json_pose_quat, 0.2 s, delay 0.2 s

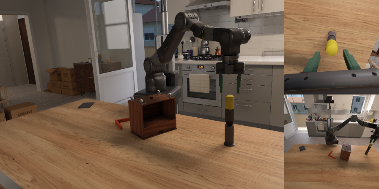R 498 551 256, 0 0 -100, 0 100 0, 58. Base. Camera 1569 683 503, -86 -45 -23, -45 89 -7
{"arm": {"position": [0.498, 0.551, 0.256], "rotation": [0.000, 0.000, 1.000, -0.001], "gripper": 0.058}, "base": [0.000, 0.000, 0.000]}

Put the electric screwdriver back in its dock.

{"done": true}
